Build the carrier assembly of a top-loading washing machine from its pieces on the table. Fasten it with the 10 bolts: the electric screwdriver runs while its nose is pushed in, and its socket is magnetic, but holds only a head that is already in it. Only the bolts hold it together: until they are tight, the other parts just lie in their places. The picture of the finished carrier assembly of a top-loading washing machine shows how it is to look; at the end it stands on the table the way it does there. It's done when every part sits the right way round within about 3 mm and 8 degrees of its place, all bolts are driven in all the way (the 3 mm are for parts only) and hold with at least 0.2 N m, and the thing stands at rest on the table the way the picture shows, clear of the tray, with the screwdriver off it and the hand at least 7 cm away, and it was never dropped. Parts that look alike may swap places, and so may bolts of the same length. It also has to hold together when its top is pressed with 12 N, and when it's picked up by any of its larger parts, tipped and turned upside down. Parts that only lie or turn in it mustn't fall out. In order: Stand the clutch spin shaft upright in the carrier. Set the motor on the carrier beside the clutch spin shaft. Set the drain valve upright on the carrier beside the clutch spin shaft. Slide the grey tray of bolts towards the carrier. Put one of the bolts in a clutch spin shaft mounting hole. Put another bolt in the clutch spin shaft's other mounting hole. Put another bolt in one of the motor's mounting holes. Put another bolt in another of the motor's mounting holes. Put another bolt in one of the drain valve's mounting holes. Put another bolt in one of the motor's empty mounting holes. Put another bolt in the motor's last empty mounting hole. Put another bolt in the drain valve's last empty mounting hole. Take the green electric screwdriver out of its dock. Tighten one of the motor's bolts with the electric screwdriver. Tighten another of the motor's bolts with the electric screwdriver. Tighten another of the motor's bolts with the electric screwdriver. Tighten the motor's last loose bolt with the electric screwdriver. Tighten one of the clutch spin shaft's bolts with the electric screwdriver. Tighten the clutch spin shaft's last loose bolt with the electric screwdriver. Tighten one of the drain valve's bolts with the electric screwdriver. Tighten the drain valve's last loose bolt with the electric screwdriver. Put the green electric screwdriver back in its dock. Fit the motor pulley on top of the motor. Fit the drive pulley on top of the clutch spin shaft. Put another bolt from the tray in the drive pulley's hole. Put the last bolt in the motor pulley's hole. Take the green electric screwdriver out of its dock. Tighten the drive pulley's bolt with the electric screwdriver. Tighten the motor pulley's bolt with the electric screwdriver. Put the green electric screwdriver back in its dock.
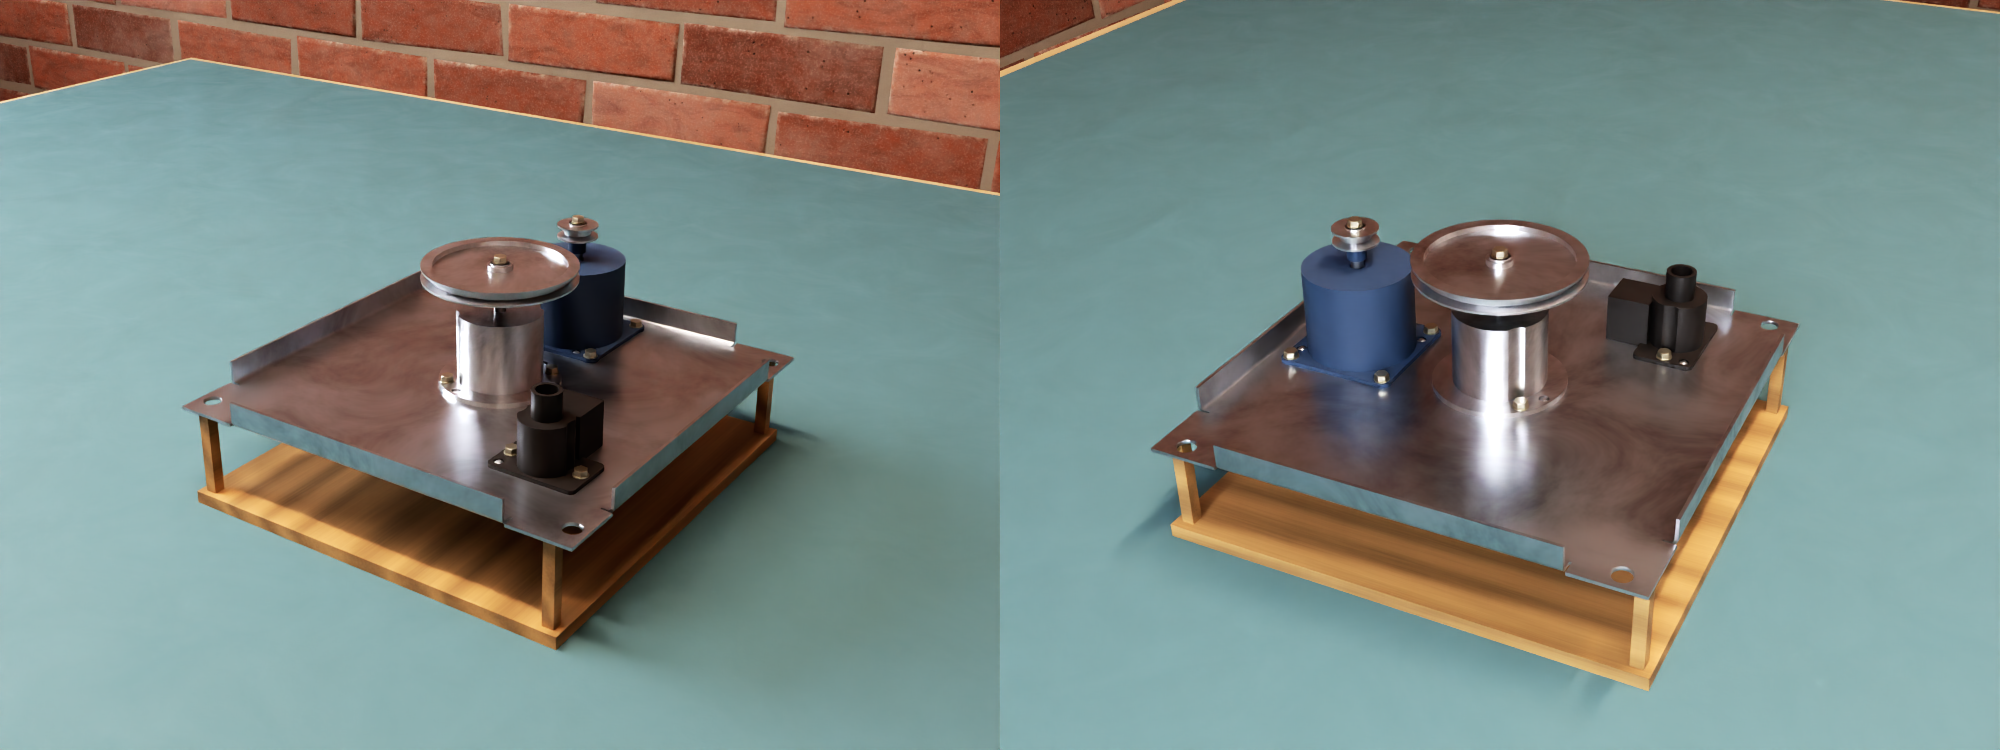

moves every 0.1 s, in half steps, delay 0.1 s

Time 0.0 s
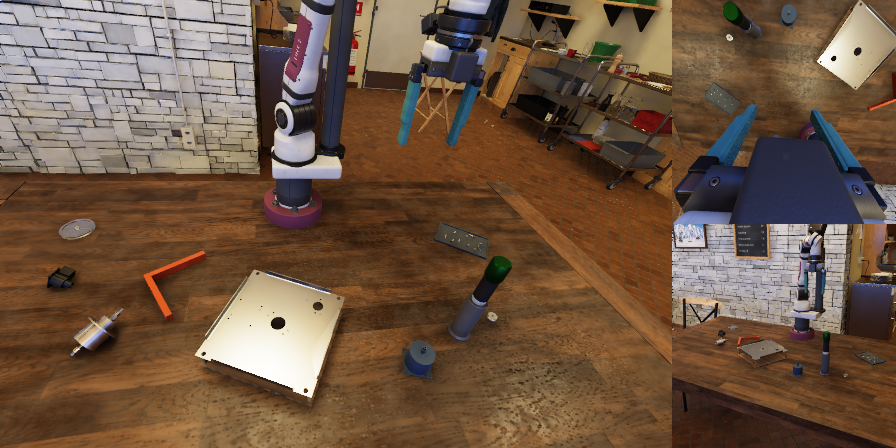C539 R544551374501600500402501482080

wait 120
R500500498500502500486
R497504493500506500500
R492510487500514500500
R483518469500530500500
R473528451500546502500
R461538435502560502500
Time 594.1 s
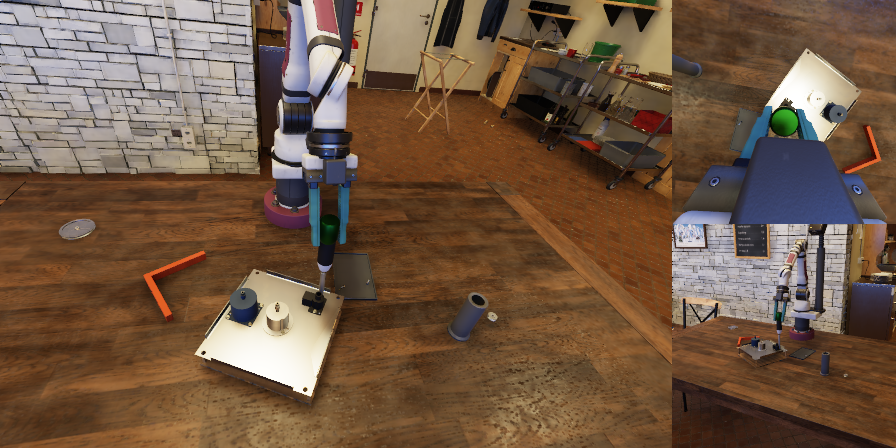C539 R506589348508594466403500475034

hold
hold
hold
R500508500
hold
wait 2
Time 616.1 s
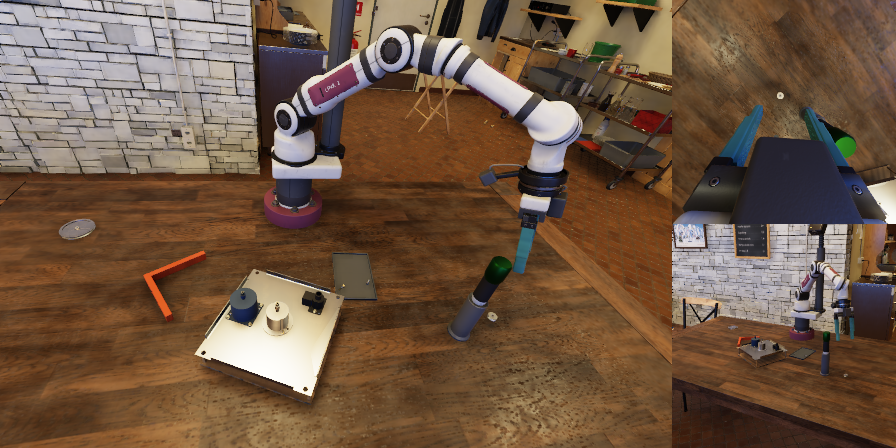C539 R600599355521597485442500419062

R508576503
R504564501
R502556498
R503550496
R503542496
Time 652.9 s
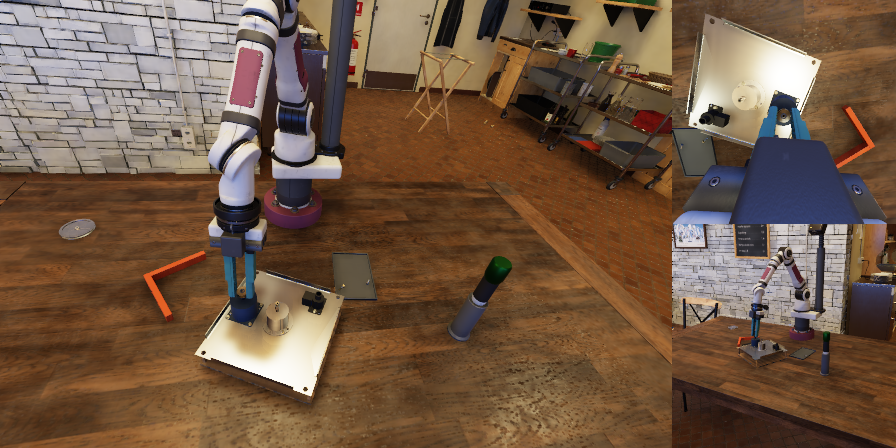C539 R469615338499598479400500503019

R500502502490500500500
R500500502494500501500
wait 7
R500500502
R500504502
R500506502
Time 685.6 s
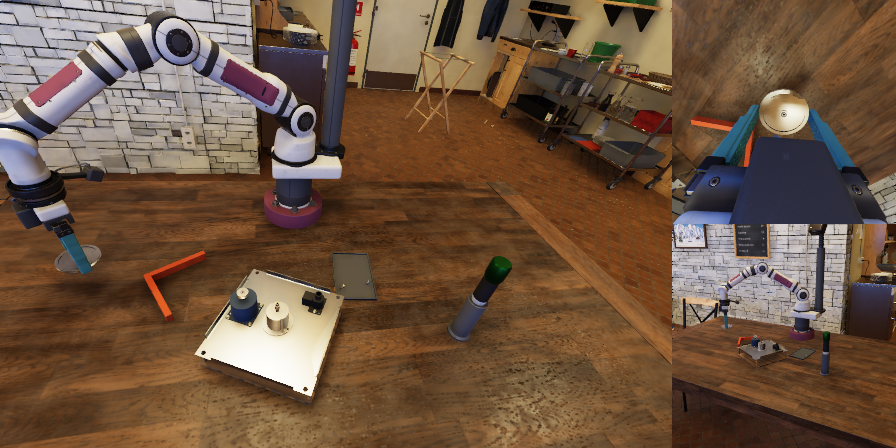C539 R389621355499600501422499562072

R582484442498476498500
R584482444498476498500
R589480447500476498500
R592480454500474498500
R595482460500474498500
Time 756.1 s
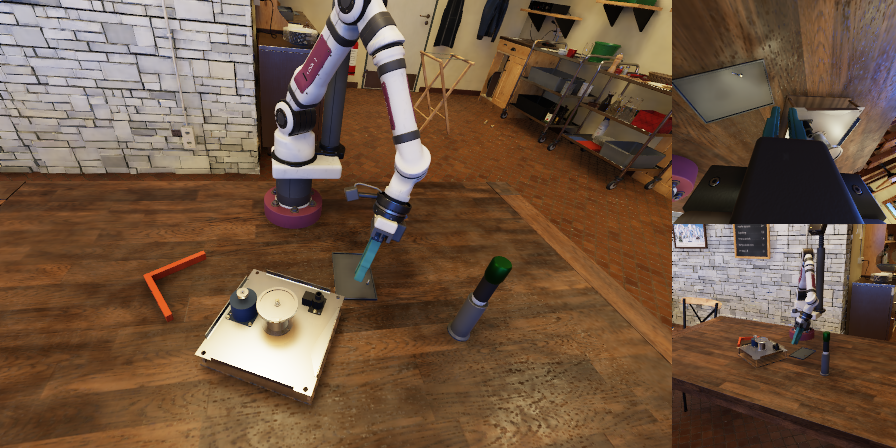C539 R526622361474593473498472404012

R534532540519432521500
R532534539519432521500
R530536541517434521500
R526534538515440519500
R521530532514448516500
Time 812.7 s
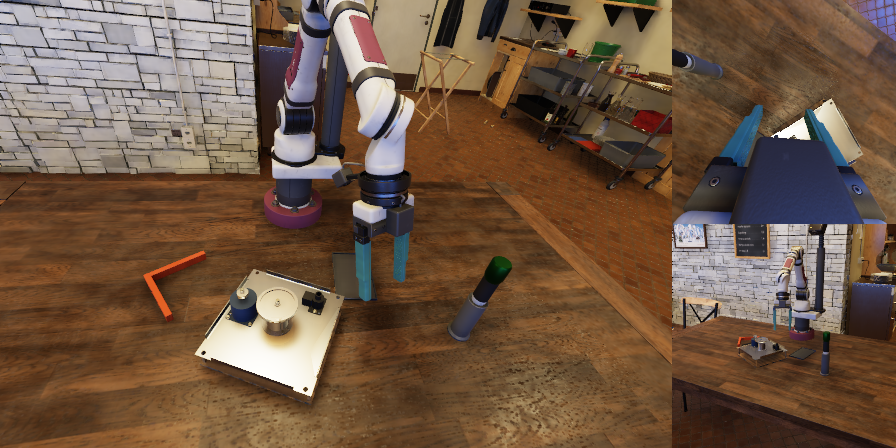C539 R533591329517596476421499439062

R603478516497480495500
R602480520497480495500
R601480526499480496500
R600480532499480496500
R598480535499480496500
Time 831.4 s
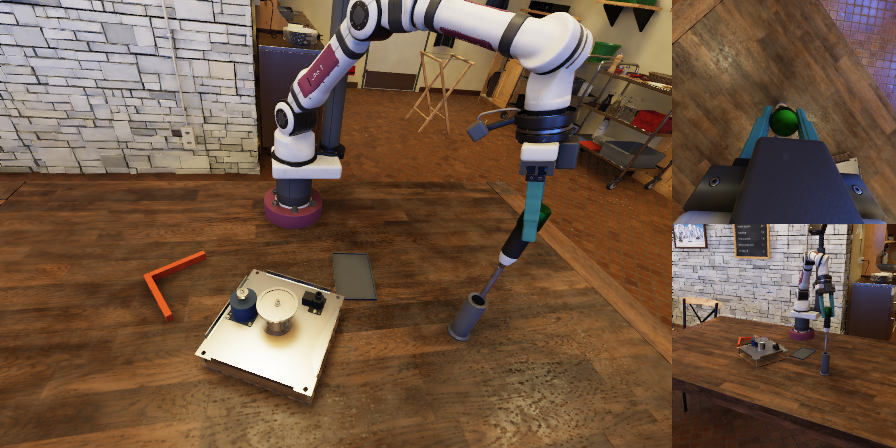C539 R583569342528594481444500417035

R457492479500512500500
R434494472500518500500
R414494465500522500500
R403496463500526502500
R398496466500528502500
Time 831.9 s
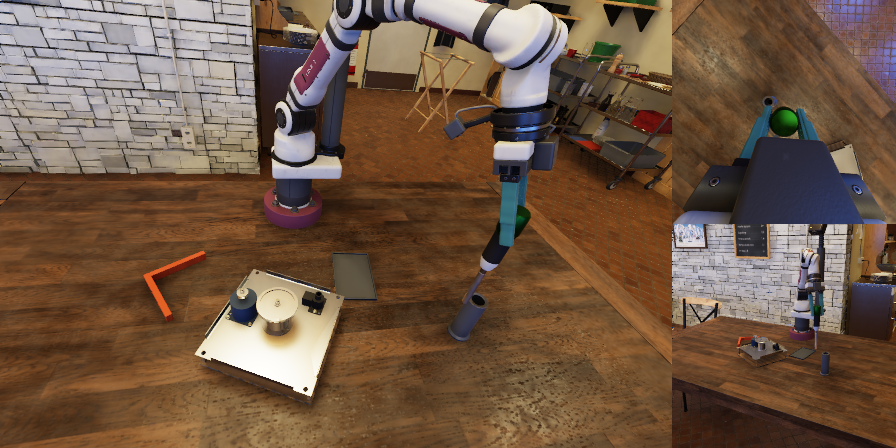C539 R567568335526594477433500426035

R397496472500528502500
R396496476500528502500
R396498480500528502500
R393498483500528502500
R394496490500530502500
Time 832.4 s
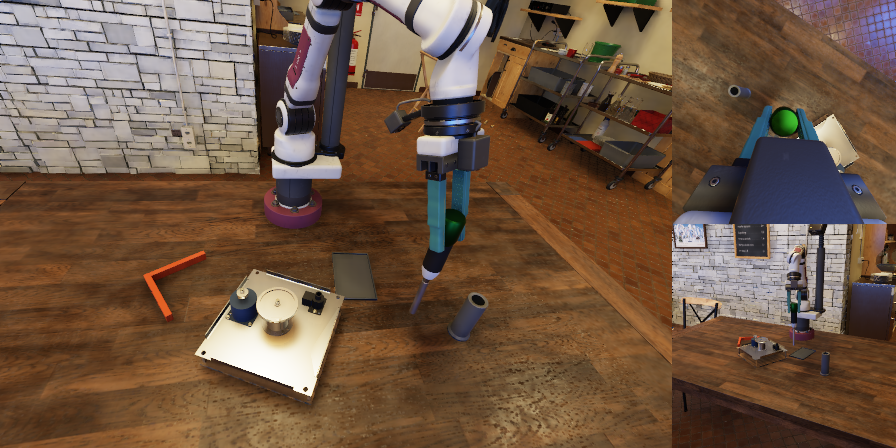C539 R540567328519594470416500445035

R394494494500530502500
R393496500500530502500
R394500504500530500500
R395500510502530500500
R394498518502532502500
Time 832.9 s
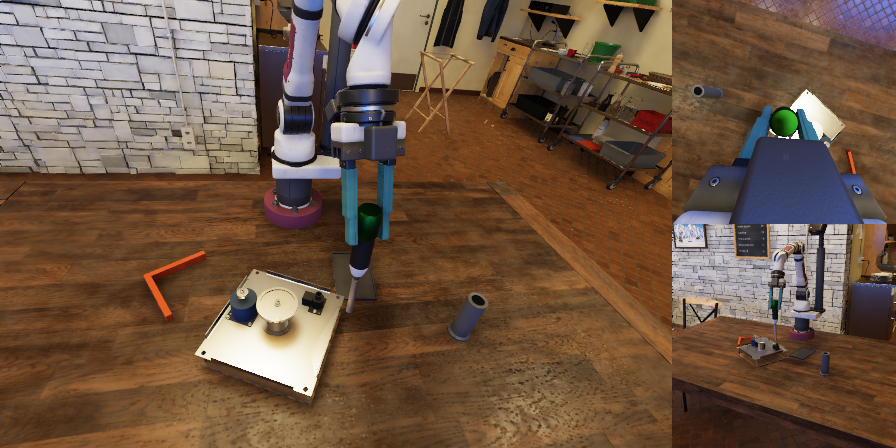C539 R511567327512593466405501470035

R397498523500532502500
R405502524500528502500
R426508521502522502500
R449512516502516502500
R472512510500510502500
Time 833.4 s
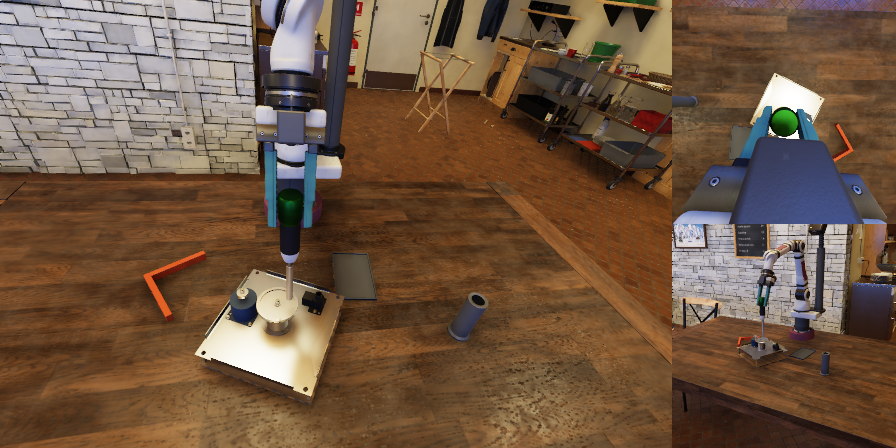C539 R488568332503593464400500494035

R489510504
hold
hold
hold
hold
hold
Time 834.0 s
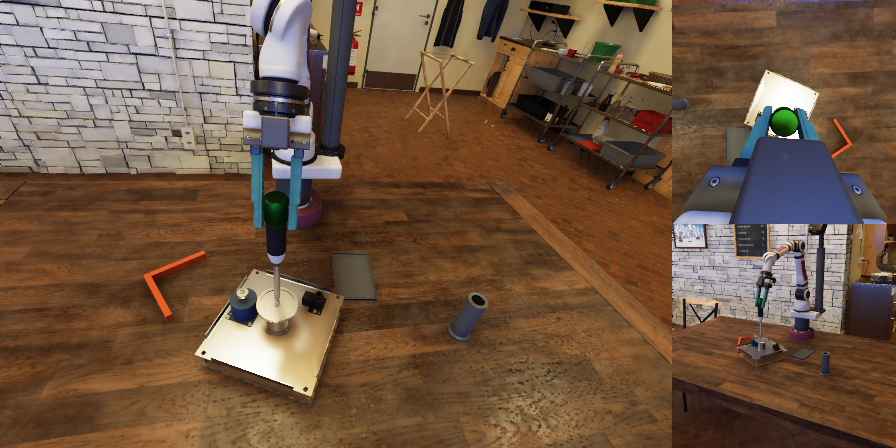C539 R486570333501593464400500496035

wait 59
R500502500
R500506500
R500508500
R500508500
R500508500
R500510502
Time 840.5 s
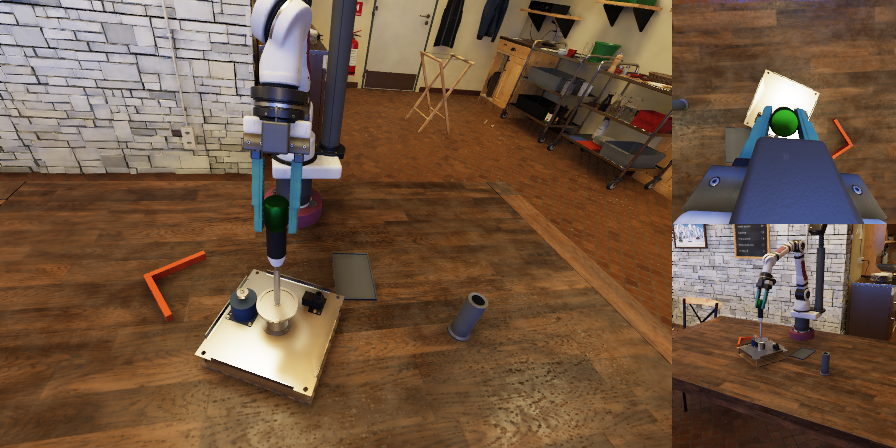C539 R486571333501593464400500496035

R498512500
R498510500
R500510500
R502510500
hold
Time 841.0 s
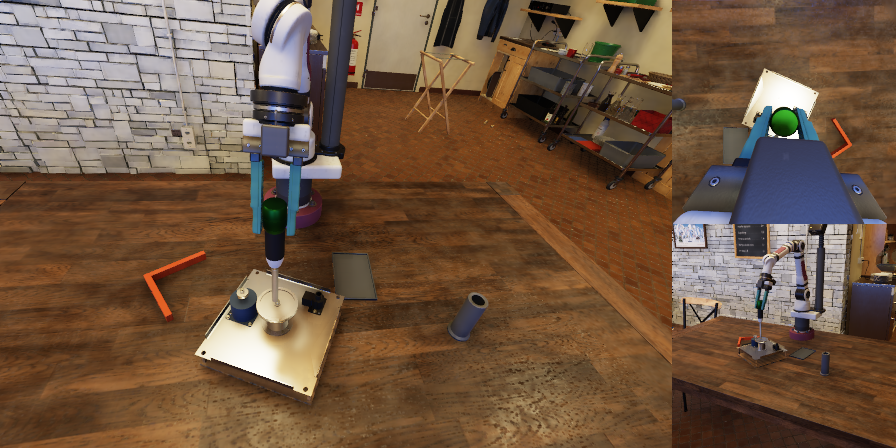C539 R485572333500594465400499496035

R500512500
hold
hold
R498512498
hold
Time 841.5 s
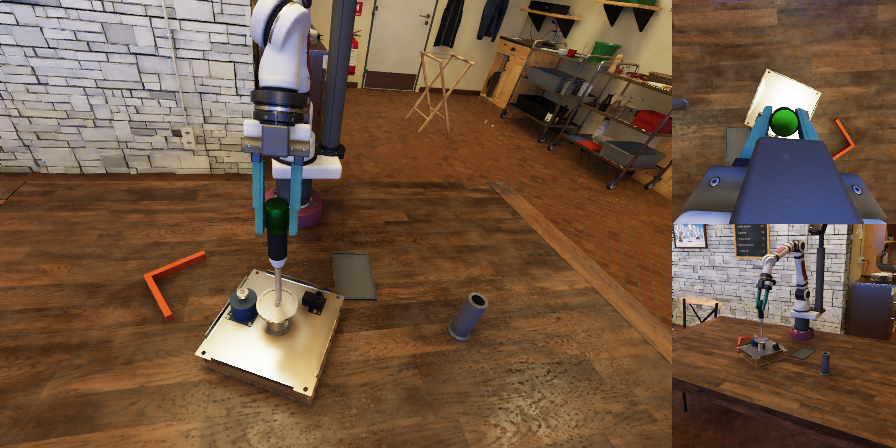C539 R486572333501593463400500496035

hold
hold
hold
hold
hold
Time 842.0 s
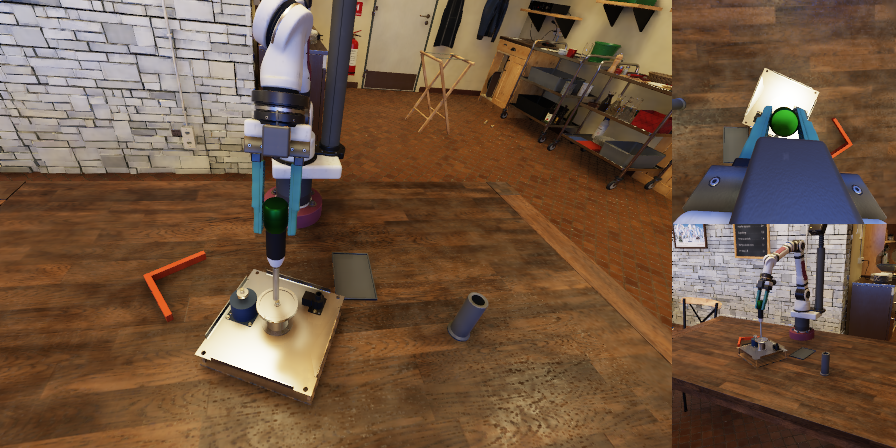C539 R486572333501594465400500496035

hold
hold
hold
hold
hold
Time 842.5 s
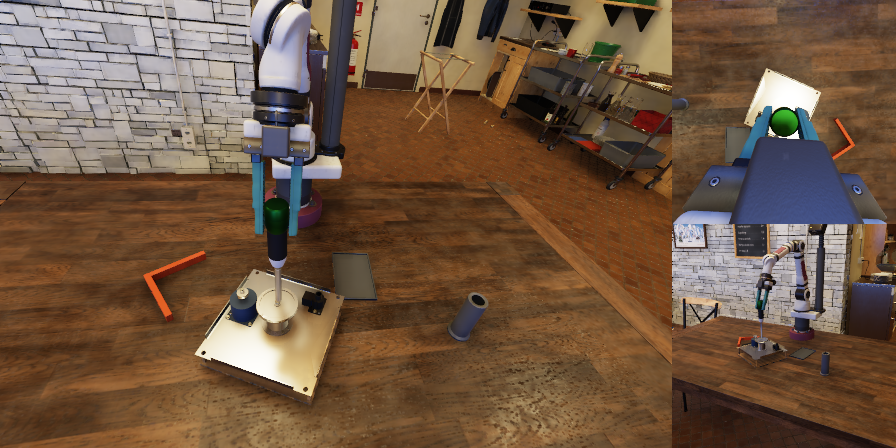C539 R486572333502593463400500496035

hold
hold
hold
hold
hold
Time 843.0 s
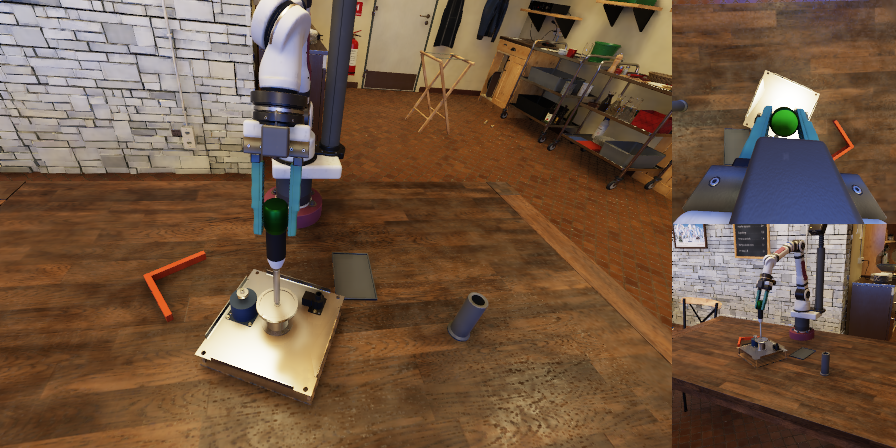C539 R485572333500593463400498497035

hold
hold
R498510500502502502500
hold
hold
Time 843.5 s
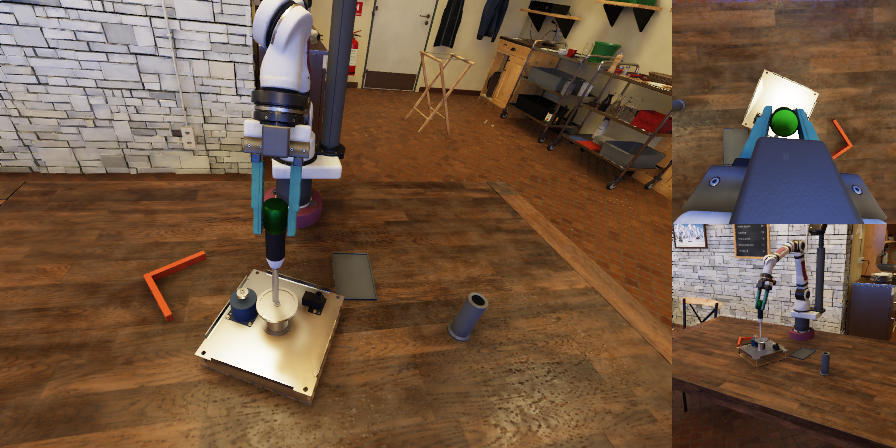C539 R486572333500594465400499497035

hold
hold
hold
hold
R498508498
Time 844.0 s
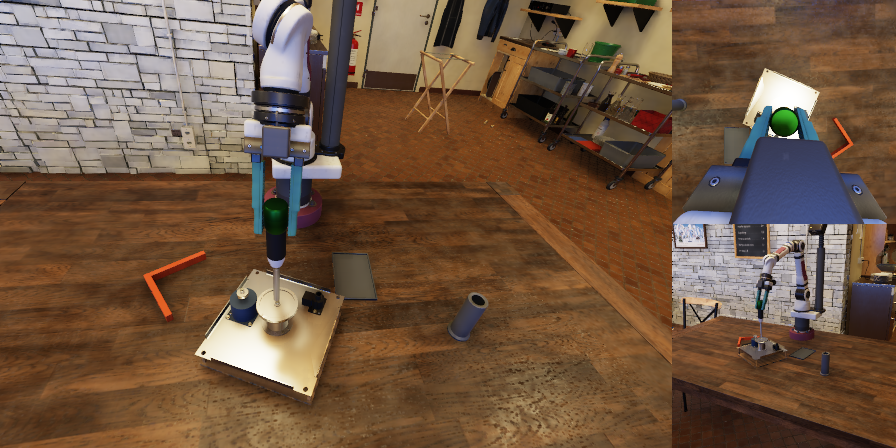C539 R486572333502594465400501497035

R496504501
R500504500
R503506494
R503506494
R506506501
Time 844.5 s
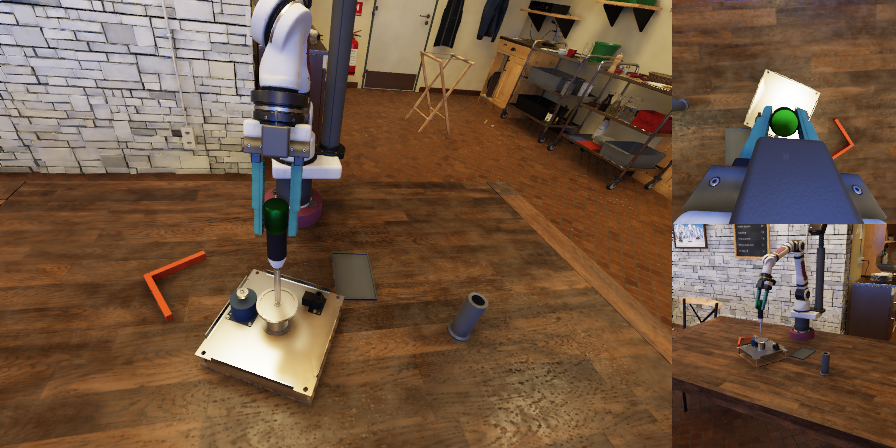C539 R486572332500593464400499497035

R507506505
R505506505
R501506506
R499506508
R499506508
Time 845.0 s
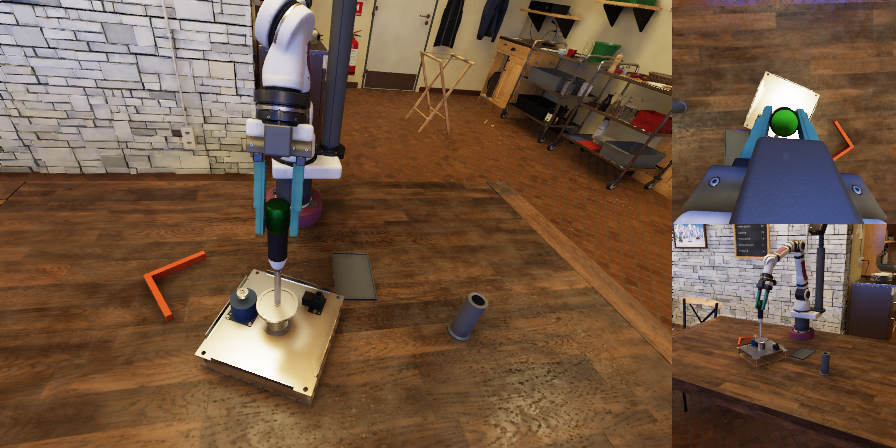C539 R486572333500593463400499497035

R497508506
R495506503
R496504501
R496504501
R496504501
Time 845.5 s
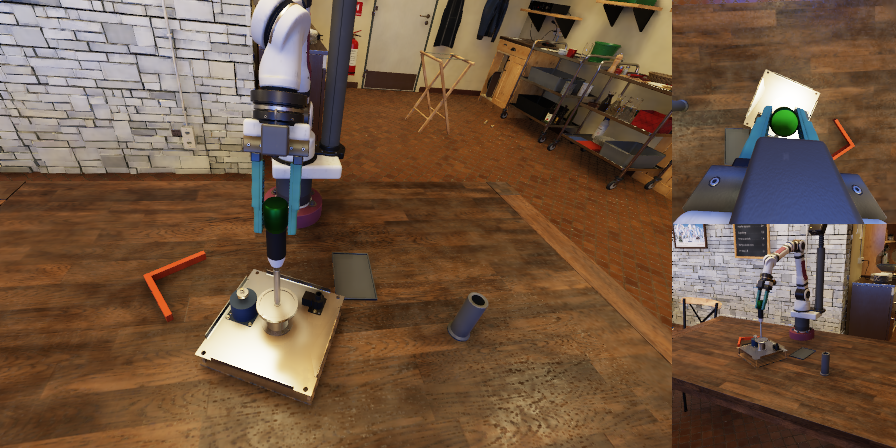C539 R485572334501593463400500497035

R496504497
R497504495
R497504495
R499506496
R501506496
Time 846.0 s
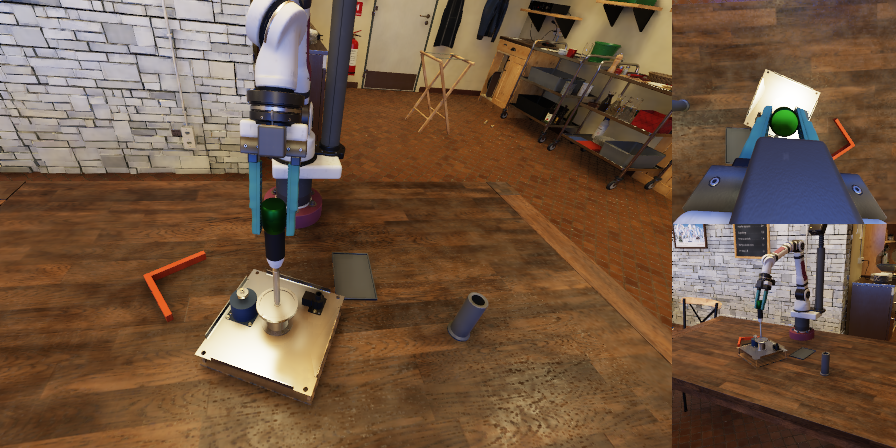C539 R485572333502594465400501497035

R503504496
R503504496
R505504497
R506504499
R506504501
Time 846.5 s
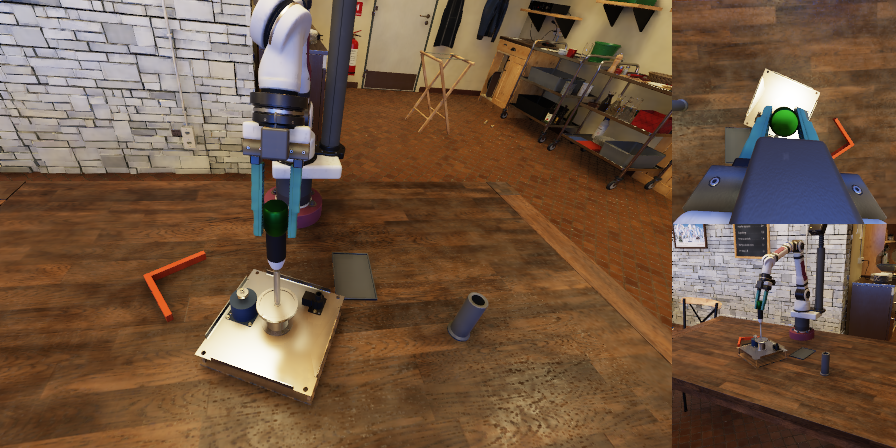C539 R486573332500594466400499497035

R504504503
R504504503
R500504502
R496506501
hold
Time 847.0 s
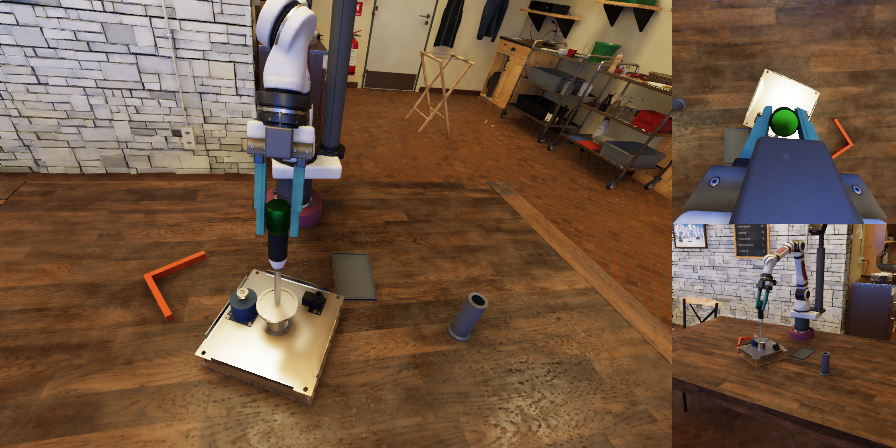C539 R486573333500593464400499497035

R498508500
hold
hold
hold
R500508500
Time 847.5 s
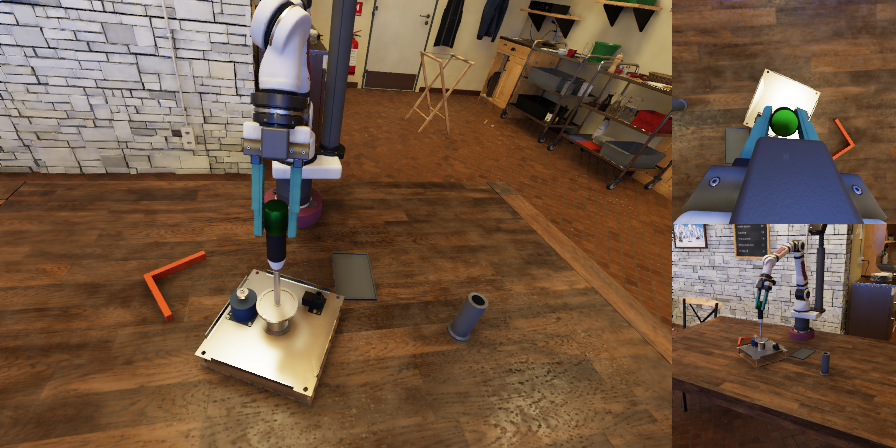C539 R486573333501593464400500497035

hold
hold
R498506500
hold
hold
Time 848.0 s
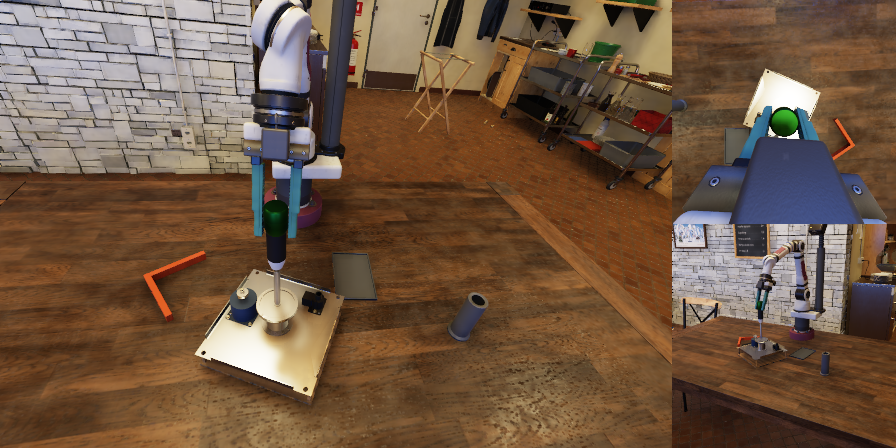C539 R486573333501593464400500497035

hold
hold
hold
hold
hold
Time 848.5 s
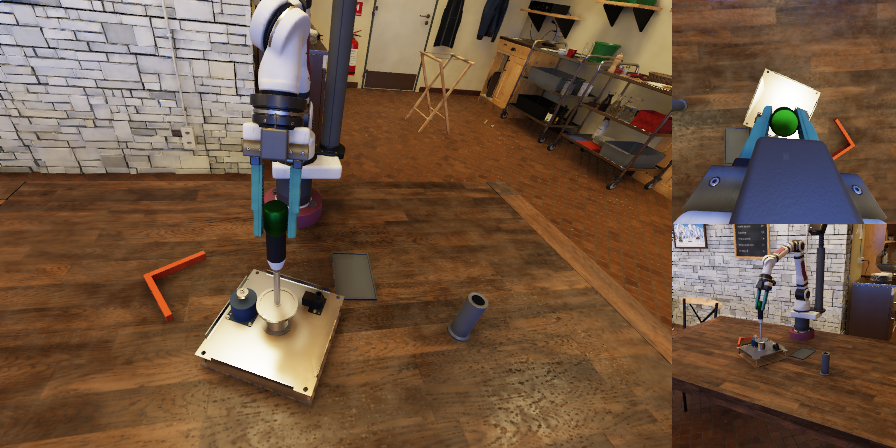C539 R485573333501593464400500497035

hold
hold
hold
hold
hold
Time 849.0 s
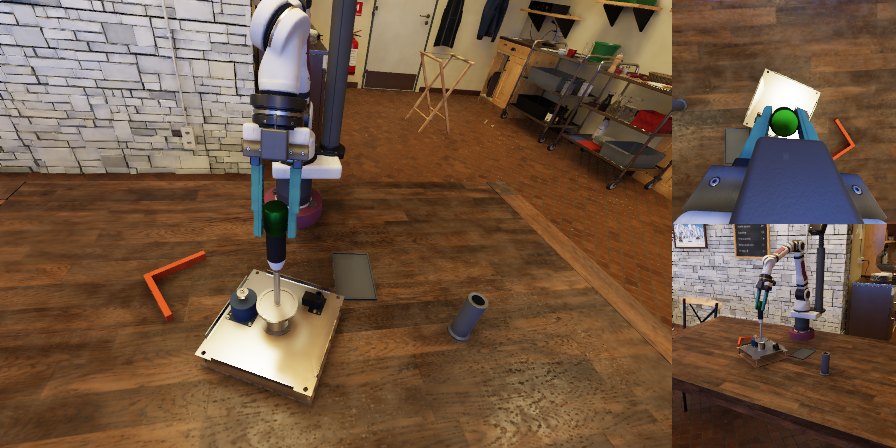C539 R485573333501593464400500497035

hold
R500506500
hold
R500506500
R500506500
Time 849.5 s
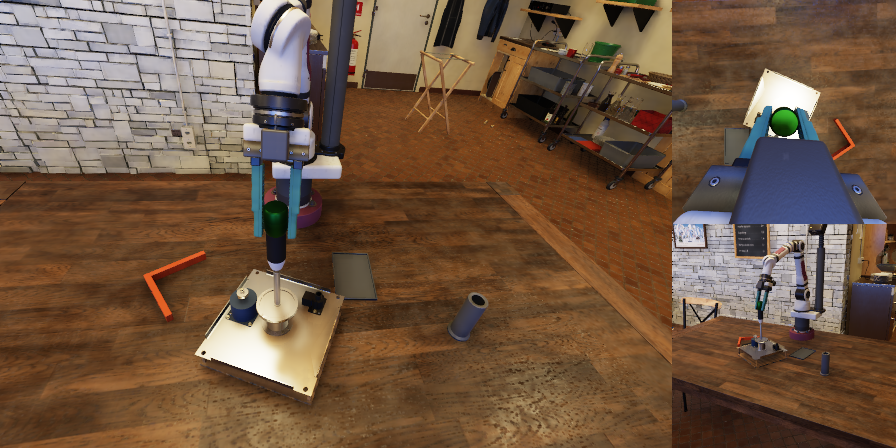C539 R486573333501593464400500497035

hold
R500506500
hold
R500506500
hold
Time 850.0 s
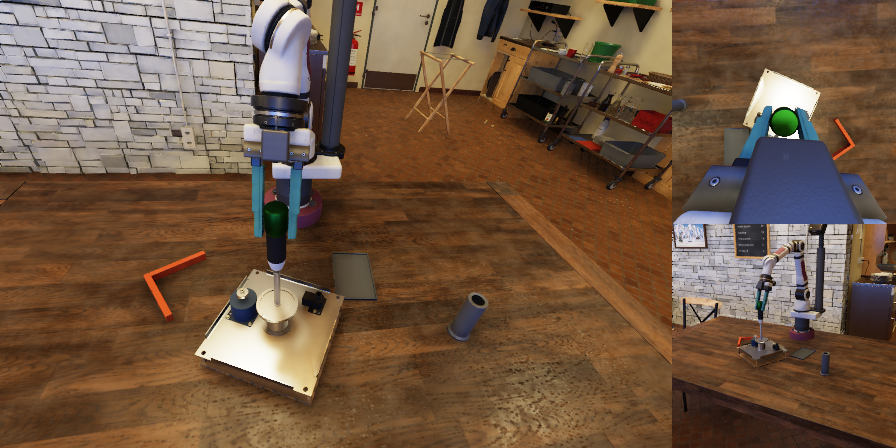C539 R486574333501593464400500497035

hold
hold
R498508500
hold
hold
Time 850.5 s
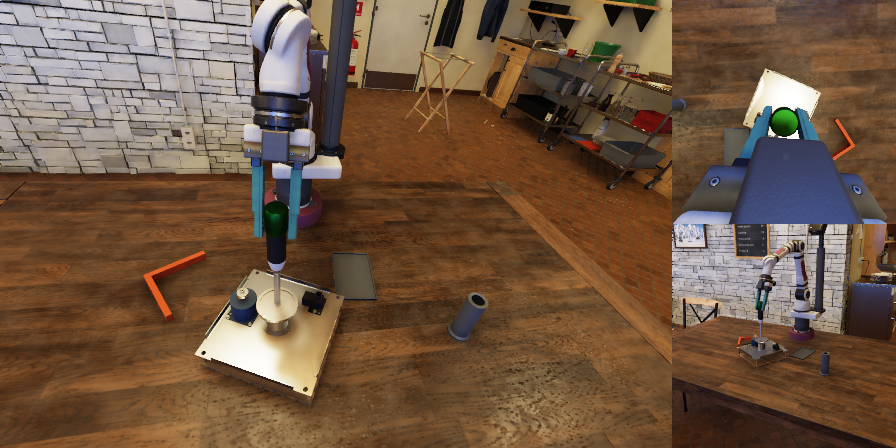C539 R486574333501593464400500497035

hold
hold
hold
R500508500
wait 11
R500506500
R500500500
R500492500
R500488500
R500486500
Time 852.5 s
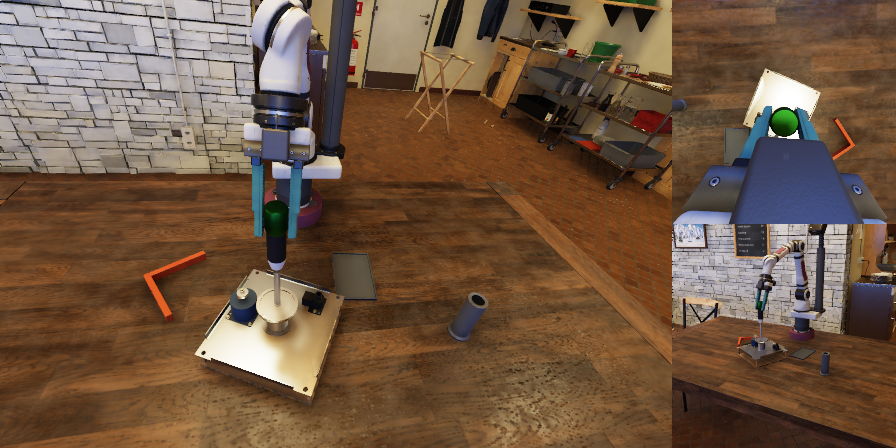C539 R486573333501593464400500497035

hold
hold
R500498500
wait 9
R498496502
R496492501
R483486503500504500500
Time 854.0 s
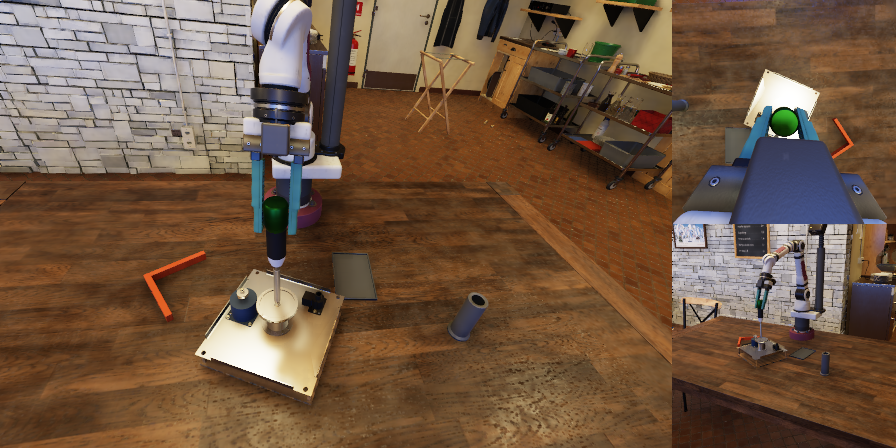C539 R485571333501594465400500497035

R467478507500508500500
R450480512500514500500
R436486519500520502500
R440498519500518502500
R455506515500512500500
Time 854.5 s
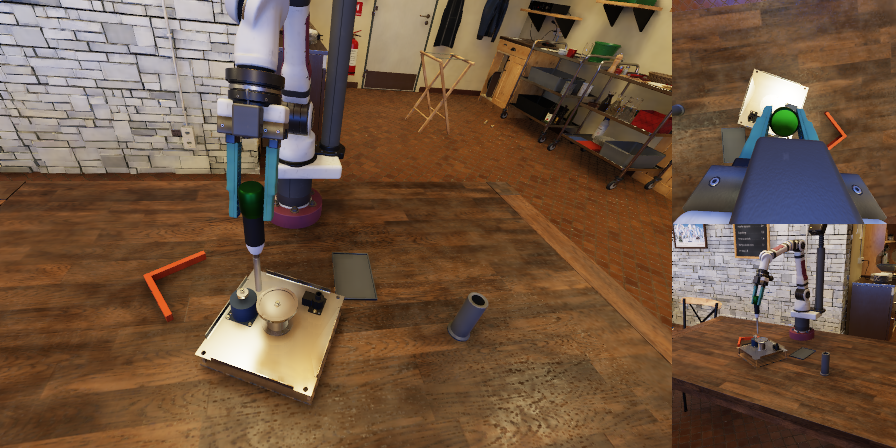C539 R475567336498593464400500507035

R474510510502508500500
R489508504
R498506502
hold
hold
